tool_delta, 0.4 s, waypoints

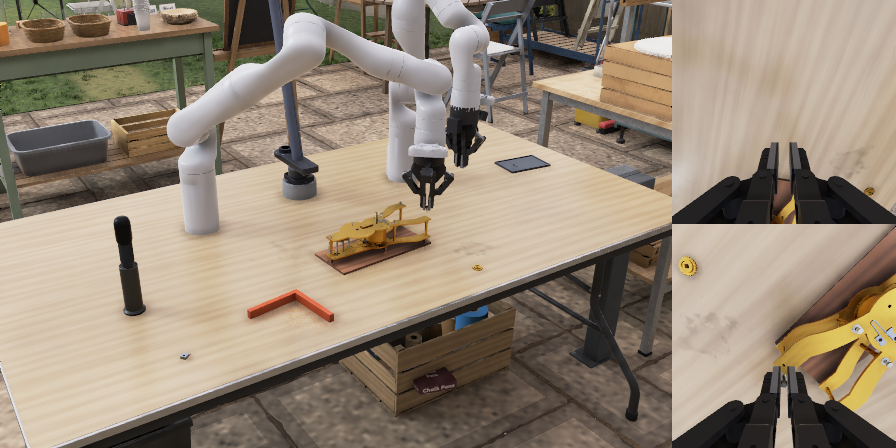R 220 753 1684, 0 100 0, -99 0 17, 6. L 327 707 1852, 0 100 -1, 73 0 -69, 10. Camera 876, 0 44 90, 100 1 0

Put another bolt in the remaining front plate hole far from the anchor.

R500500509500502500494
